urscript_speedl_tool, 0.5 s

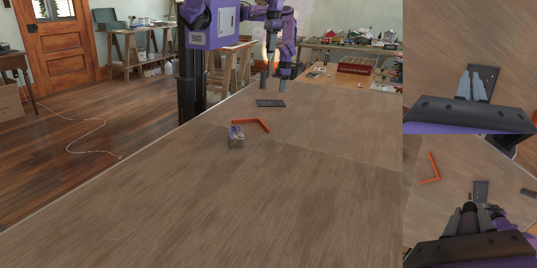R 321 214 1337, 1 100 3, -11 -3 99, 34. L 434 458 1447, 0 100 0, -13 0 -99, 8. Base. Camera 524, 0 45 89, 100 0 0

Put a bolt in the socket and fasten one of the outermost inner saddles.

speedl(in_tool([0.019, -0.081, -0.004, 0.05, 0.02, 0.56]), a=5) # right
rq_move(253) # right
speedl(in_tool([-0.060, 0.053, 0.049, 0.00, 0.00, -0.35]), a=5) # left
rq_move(230) # left
set_base([0.000, 0.000, 0.000])
